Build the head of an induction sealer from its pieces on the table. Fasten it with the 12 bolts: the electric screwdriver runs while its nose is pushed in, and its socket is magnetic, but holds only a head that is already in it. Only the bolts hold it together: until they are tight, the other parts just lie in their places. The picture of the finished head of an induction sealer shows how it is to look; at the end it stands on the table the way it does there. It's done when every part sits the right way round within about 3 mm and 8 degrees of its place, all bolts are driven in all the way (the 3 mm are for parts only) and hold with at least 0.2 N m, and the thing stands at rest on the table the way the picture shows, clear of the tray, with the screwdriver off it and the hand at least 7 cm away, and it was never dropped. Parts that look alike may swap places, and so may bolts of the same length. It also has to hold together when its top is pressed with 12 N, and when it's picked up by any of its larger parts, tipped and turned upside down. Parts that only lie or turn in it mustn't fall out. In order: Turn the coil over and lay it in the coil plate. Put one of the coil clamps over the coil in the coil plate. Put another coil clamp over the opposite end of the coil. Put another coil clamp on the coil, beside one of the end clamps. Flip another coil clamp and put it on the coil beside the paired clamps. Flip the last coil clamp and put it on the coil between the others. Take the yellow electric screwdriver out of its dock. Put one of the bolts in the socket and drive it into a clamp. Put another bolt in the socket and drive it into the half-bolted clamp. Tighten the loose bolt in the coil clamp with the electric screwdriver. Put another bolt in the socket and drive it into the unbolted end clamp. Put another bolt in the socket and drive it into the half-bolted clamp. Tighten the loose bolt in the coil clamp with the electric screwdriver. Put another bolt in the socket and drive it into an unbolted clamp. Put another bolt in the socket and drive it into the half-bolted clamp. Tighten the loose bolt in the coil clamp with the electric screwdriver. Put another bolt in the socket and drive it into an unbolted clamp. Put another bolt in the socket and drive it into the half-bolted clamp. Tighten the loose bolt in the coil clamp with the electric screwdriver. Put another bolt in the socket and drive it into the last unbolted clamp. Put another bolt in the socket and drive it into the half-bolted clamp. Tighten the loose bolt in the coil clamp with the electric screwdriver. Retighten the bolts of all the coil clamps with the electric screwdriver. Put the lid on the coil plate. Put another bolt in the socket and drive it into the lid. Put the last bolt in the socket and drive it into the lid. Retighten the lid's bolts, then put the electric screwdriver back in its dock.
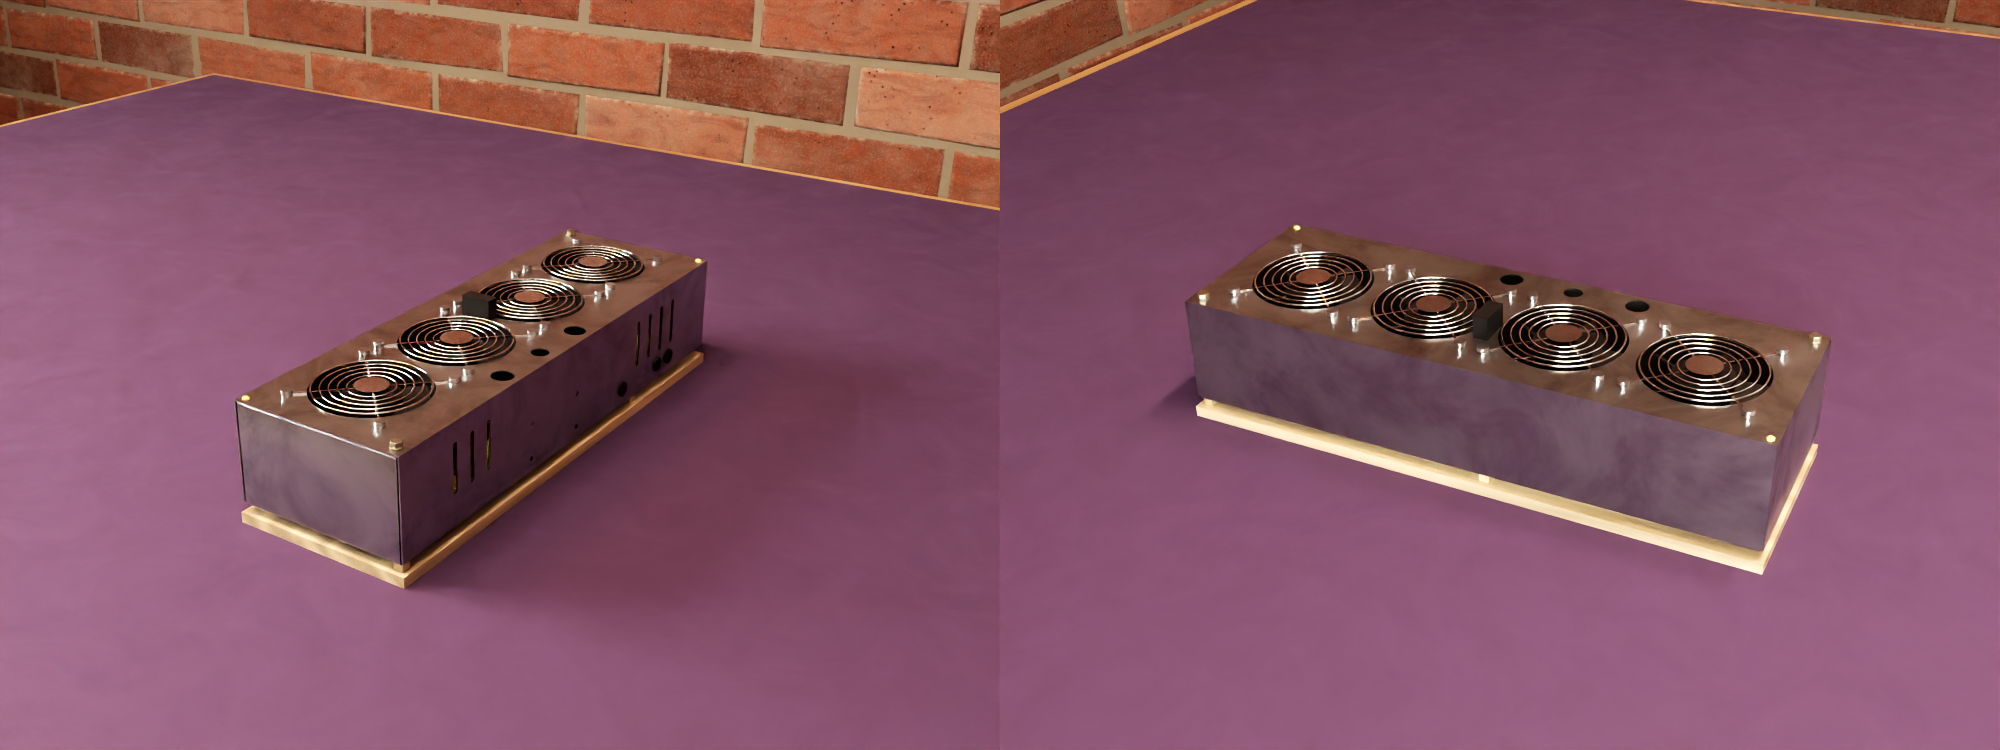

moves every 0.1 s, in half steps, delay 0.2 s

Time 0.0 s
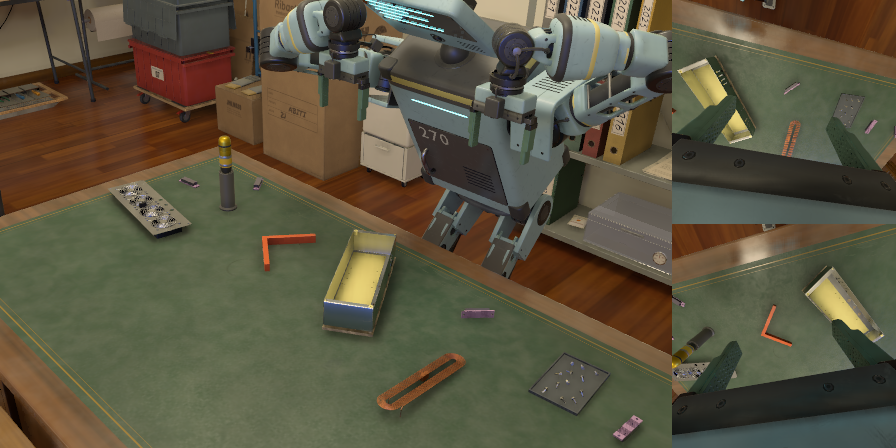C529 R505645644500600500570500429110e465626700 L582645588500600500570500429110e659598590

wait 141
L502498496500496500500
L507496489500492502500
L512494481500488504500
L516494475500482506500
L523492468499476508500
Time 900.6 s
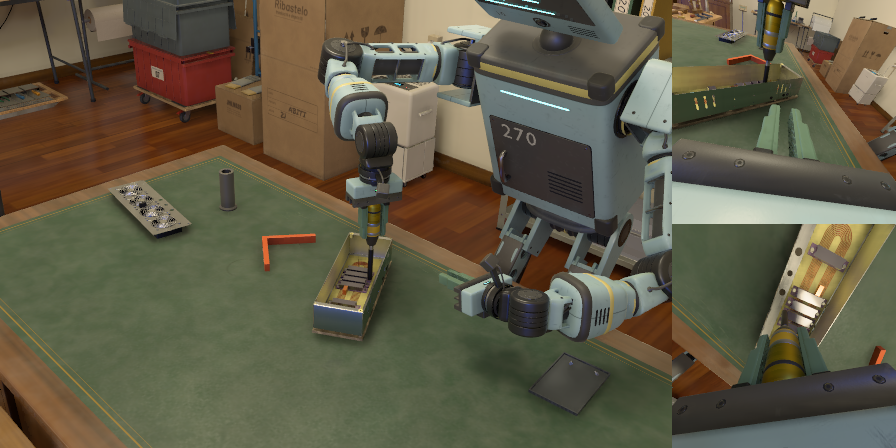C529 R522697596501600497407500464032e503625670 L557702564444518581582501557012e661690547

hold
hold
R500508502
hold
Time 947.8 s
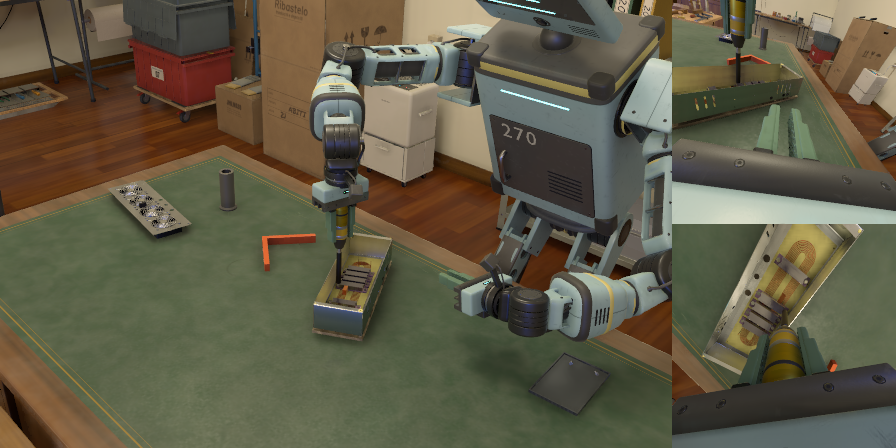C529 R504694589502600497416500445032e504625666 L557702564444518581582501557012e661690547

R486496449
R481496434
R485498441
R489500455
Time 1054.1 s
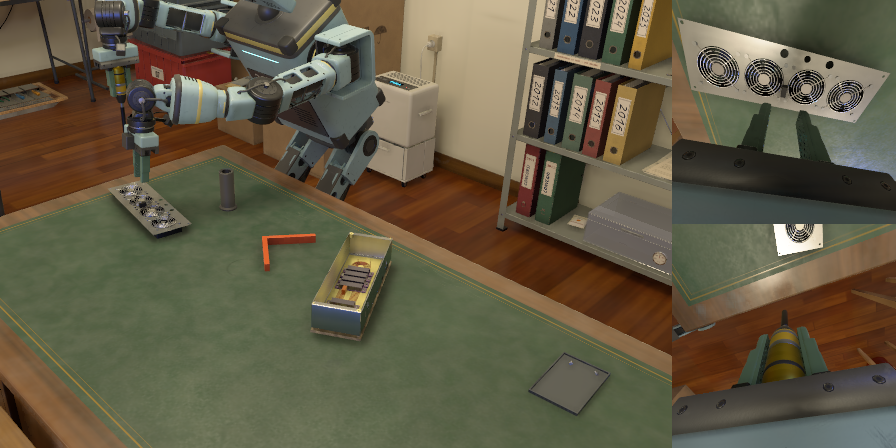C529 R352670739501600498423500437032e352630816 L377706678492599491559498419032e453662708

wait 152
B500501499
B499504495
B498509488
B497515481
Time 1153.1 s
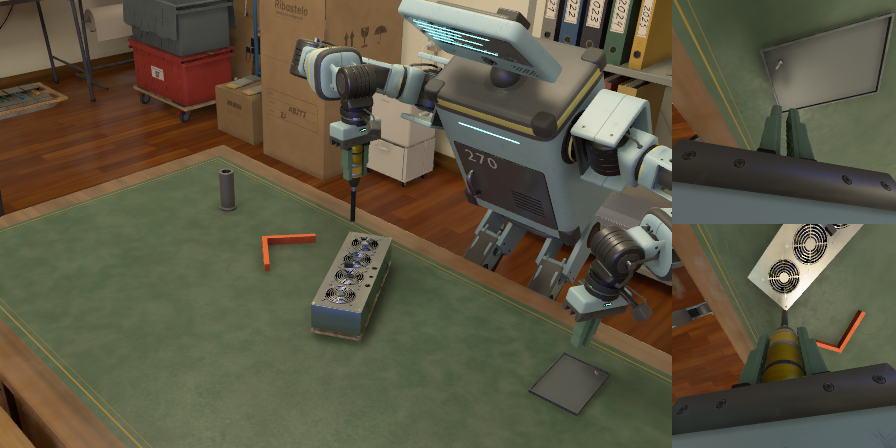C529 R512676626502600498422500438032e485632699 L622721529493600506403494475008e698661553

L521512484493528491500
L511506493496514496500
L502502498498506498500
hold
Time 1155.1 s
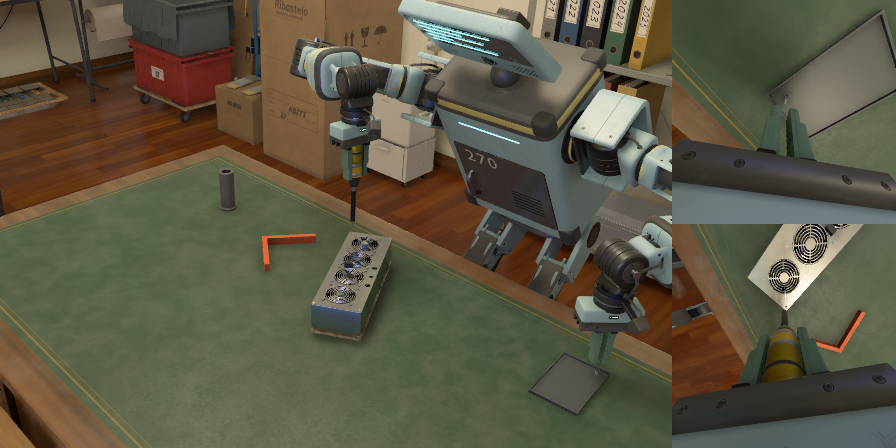C529 R512676626502600498422500438032e485632699 L627724525500600500400500500008e698661553

R496518500
R498518498
R498512498
R500506500
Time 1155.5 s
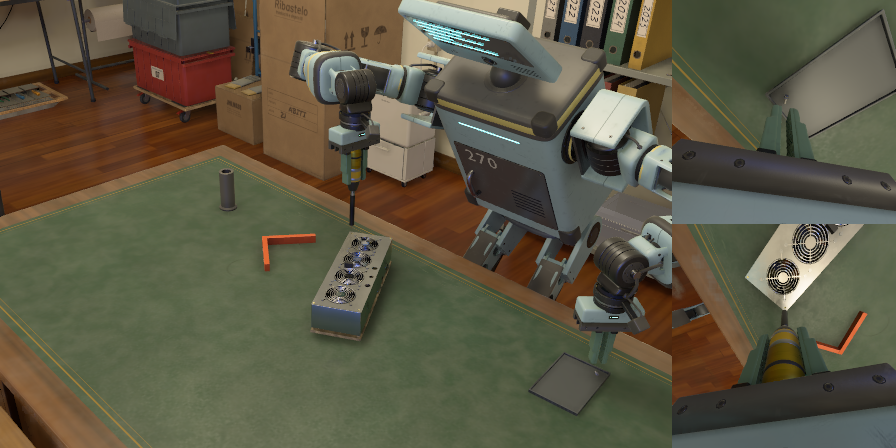C529 R512680626502600498422500438032e485634699 L627724525500600500400500500008e698661553

hold
hold
hold
hold
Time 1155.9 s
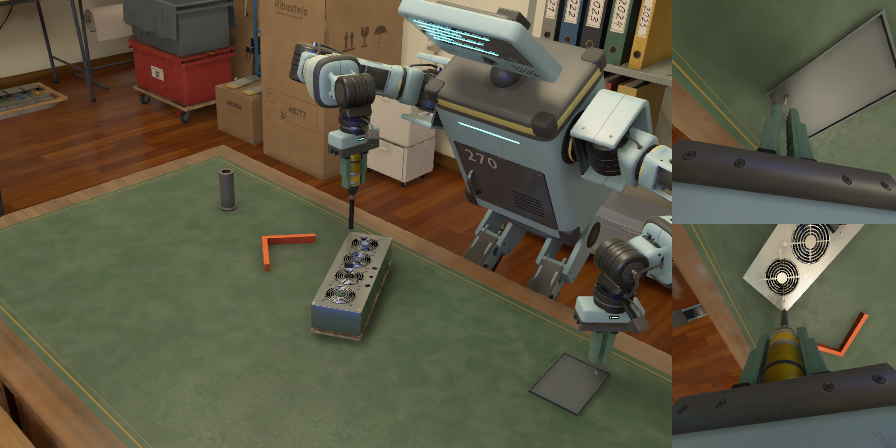C529 R512682626502600497422500438032e485635699 L628724525500600500400500500008e698661553

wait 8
R500500498
R502496496
R504498494
R504502496
R502506498
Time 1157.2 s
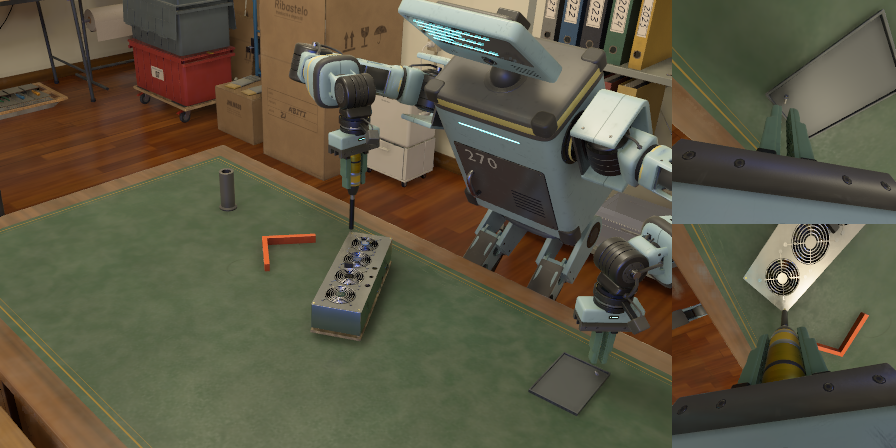C529 R512681625502600498422500438032e485634699 L627724525500600500400500500008e698661553

hold
hold
hold
hold
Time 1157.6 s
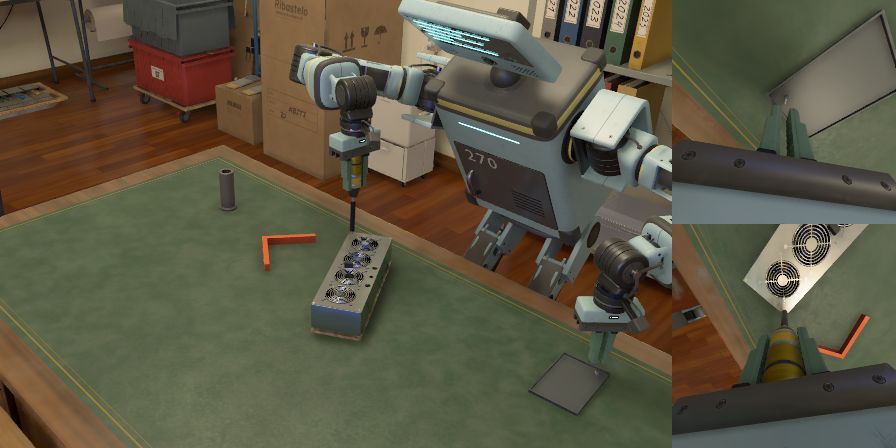C529 R512682625502600498422500438032e485635698 L627724525500600500400500500008e698661553

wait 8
R500502500
hold
R500502500
R500502500
R500504502
hold
R498504500
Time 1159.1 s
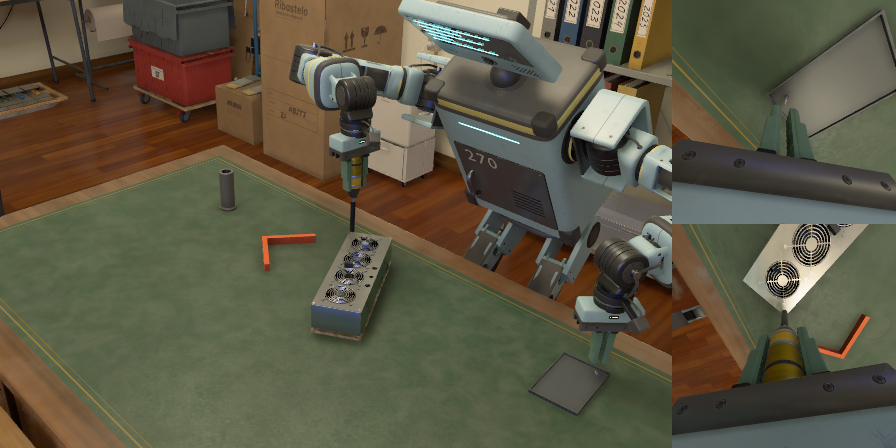C529 R512683625502600498422500438032e485635698 L628724525500600500400500500008e698661553

hold
R498504502
hold
R500502500
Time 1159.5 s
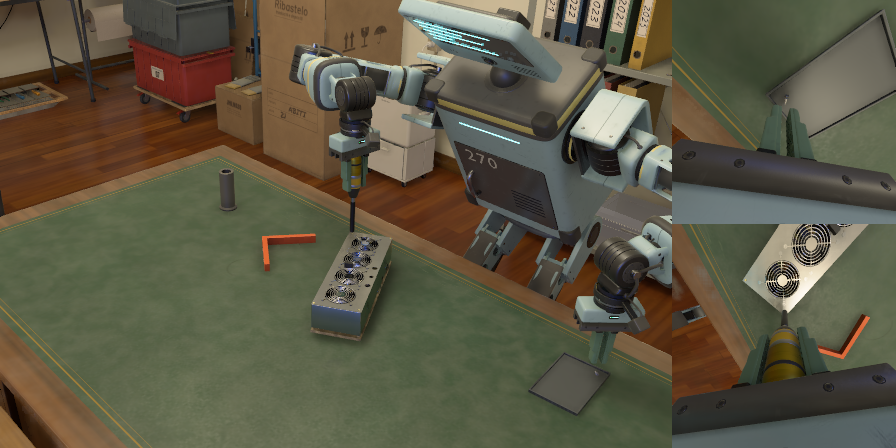C529 R512683625502600498422500438032e485635698 L628724525500600500400500500008e698661553

hold
hold
hold
R500502500
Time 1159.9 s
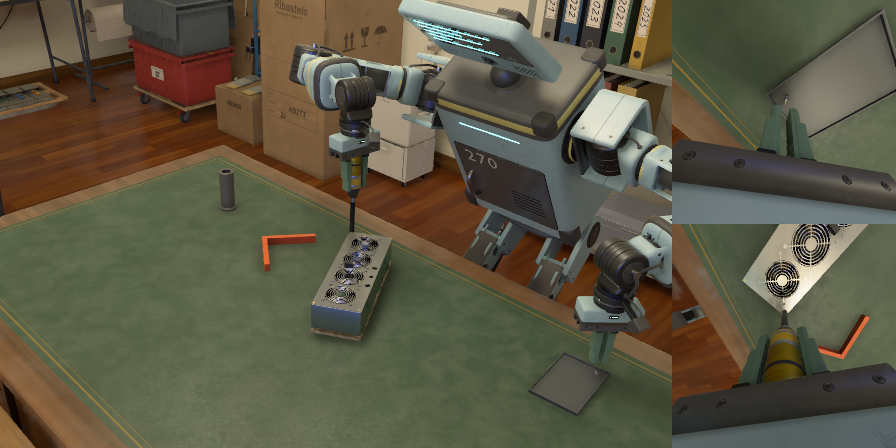C529 R512683625502600498422500438032e485635698 L628724525500600500400500500008e698661553

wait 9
R500504500
R500506498
R500508498
R500510498
R500512500
hold
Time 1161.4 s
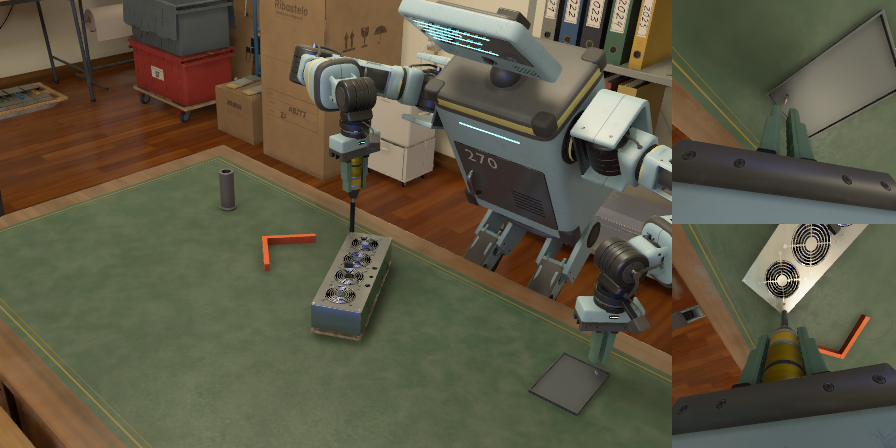C529 R512683625502600498422500438032e485636698 L628724525500600500400500500008e698661553

hold
R500508500
hold
R500510500
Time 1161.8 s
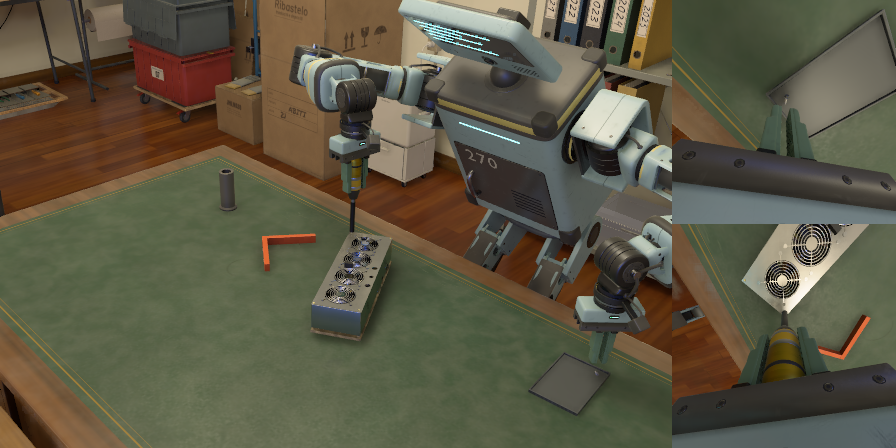C529 R512684625502600498422500438032e485636698 L628724525500600500400500500008e698661553

hold
hold
hold
hold
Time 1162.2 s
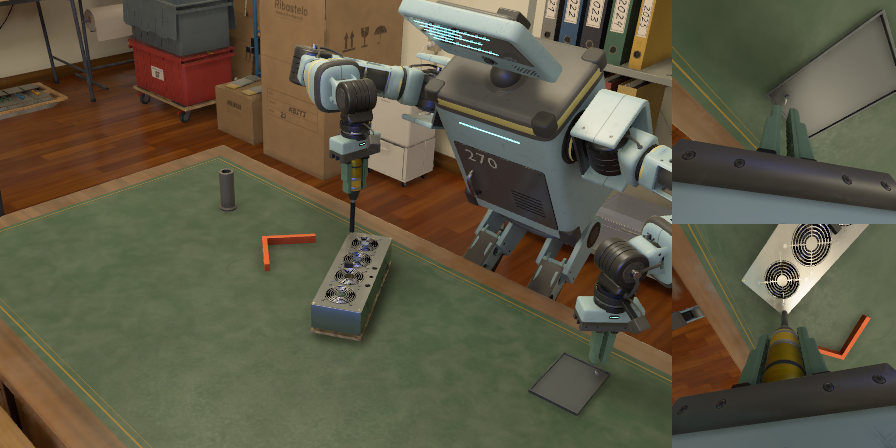C529 R512684625502600498422500438032e485636698 L628724525500600500400500500008e698661553

R500510498
hold
R500510500
hold
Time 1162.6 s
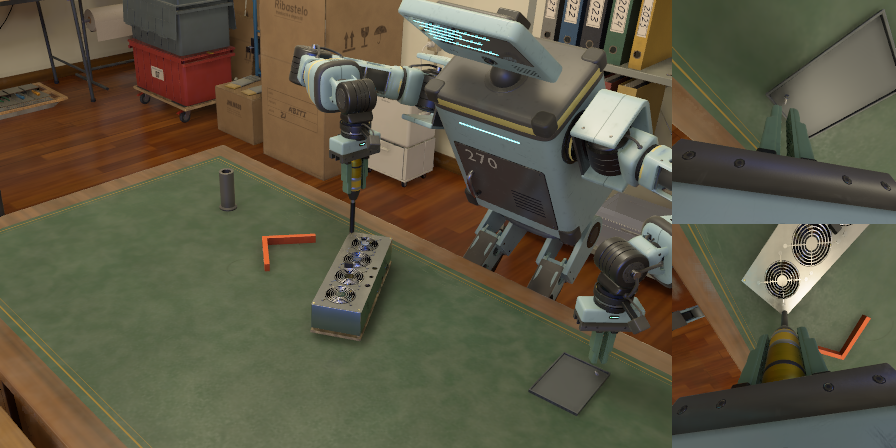C529 R512684625502600498422500438032e485636698 L628724525500600500400500500008e698661553

hold
hold
R498510498
hold
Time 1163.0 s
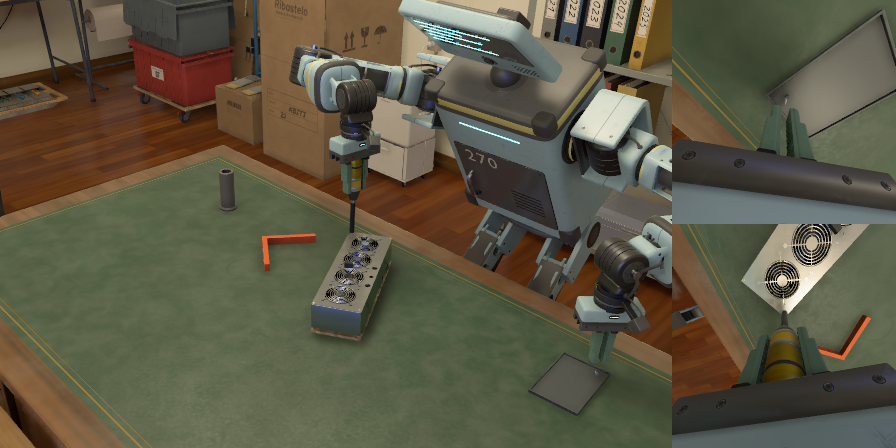C529 R512684625502600498422500438032e484636698 L628724525500600500400500500008e698661553

R498512500
hold
hold
hold
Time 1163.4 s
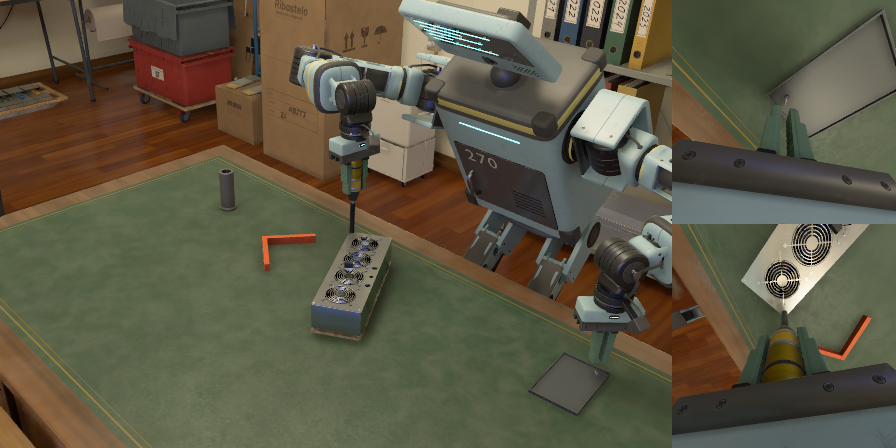C529 R512685625502600498422500438032e484636698 L628724525500600500400500500008e698661553

hold
hold
hold
hold
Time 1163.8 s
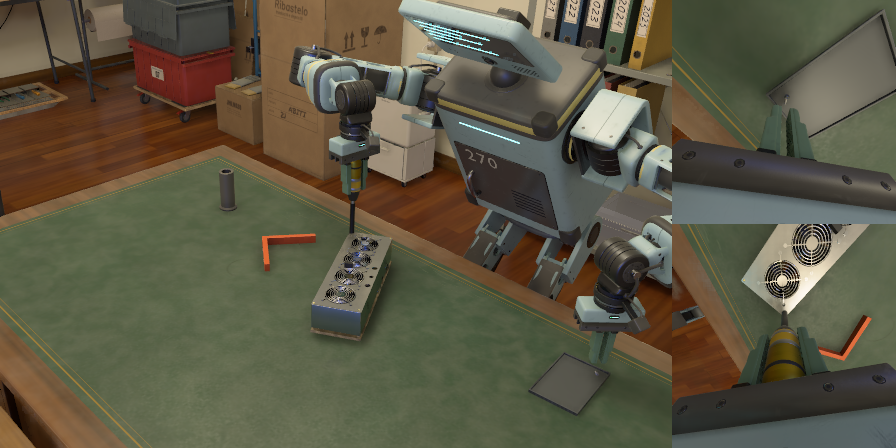C529 R512685625502600498422500438032e484636698 L628724525500600500400500500008e698661553

hold
hold
hold
hold
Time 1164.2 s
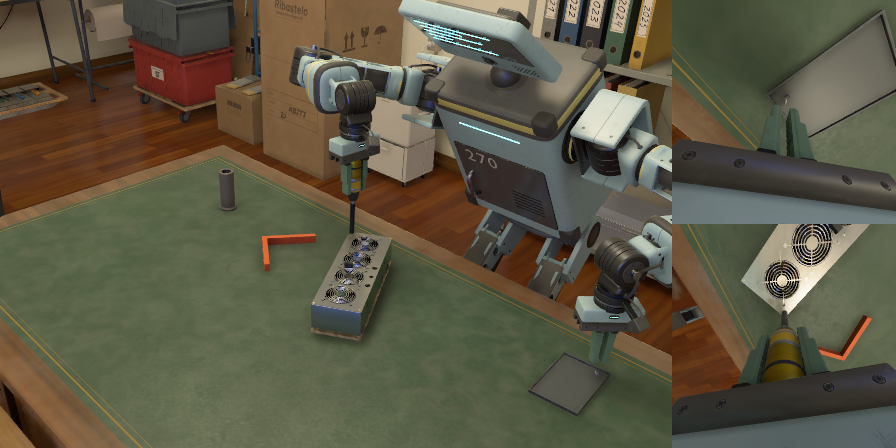C529 R512685625502600498422500438032e484636698 L628724525500600500400500500008e698661553

hold
hold
R500504500
R500500500
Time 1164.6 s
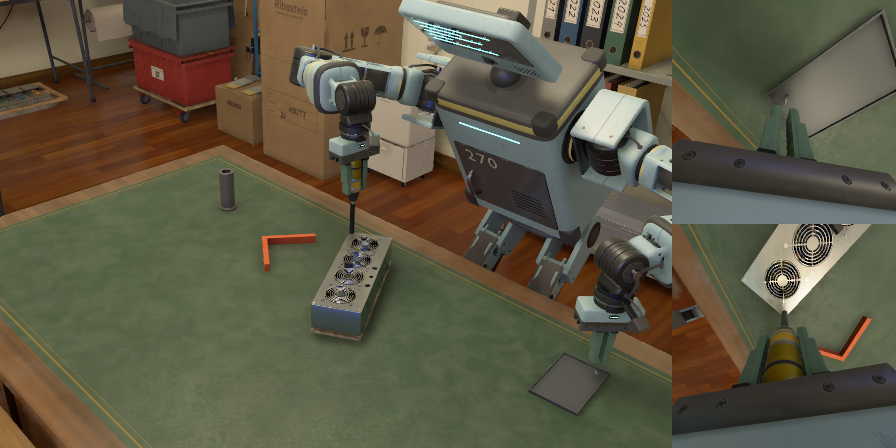C529 R512685625502600498422500437032e484636698 L628724525500600500400500500008e698661553

R500498500
hold
R500506500
R500512500
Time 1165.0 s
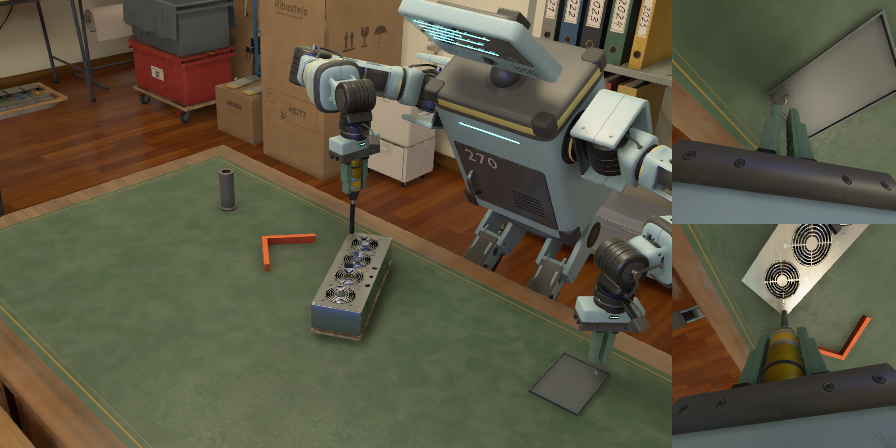C529 R512684625502600498422500438032e484636698 L628724525500600500400500500008e698661553

R500514500
R500510500
hold
hold
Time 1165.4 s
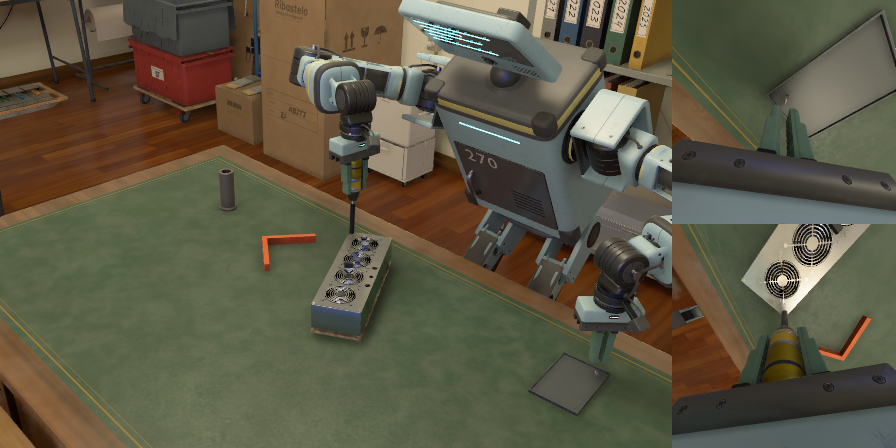C529 R512685625502600498422500437032e484636698 L628724525500600500400500500008e698661553

R500504500
R500498500
R500498500
R500500500
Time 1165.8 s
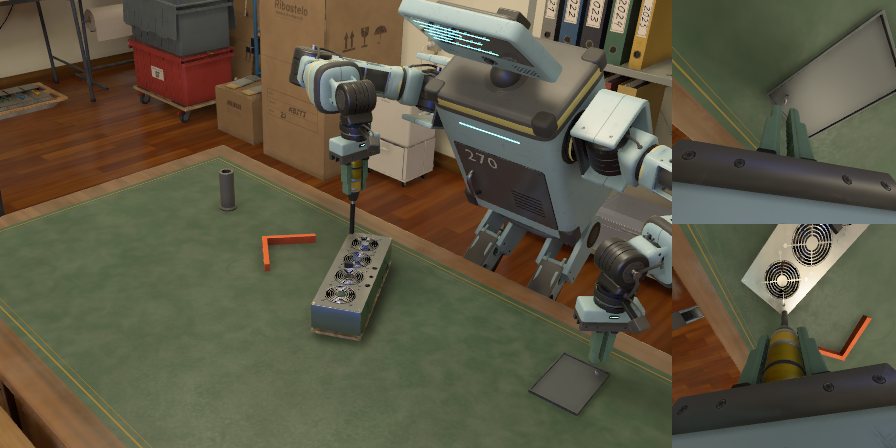C529 R512685625502600498422500438032e484636698 L628724525500600500400500500008e698661553

hold
hold
hold
hold
